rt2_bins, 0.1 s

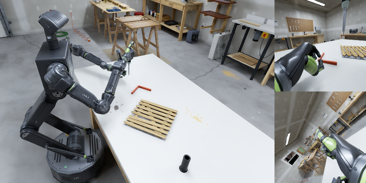R 504 114 404, -6 99 11, 99 4 15, 0, tips 68 94 79, 22 36 67, 6 31 58, -11 29 55, -27 36 68. L 492 179 101, 38 -69 -62, -84 2 -53, 1, tips 17 -35 106, 18 -59 108, 6 -43 74, -10 -40 66, -21 -39 60. Base. Camera 260 -1161 942, 21 78 -59, 97 -23 4

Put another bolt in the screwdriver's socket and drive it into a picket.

0 128 128 129 129 129 130 254 128 128 128 128 128 128 128 128 128 128 128 128 128 128 128 127 133 126 139 127 122 254 128 128 128 128 128 128 128 128 128 128 128 128 128 128 128 128 128 128
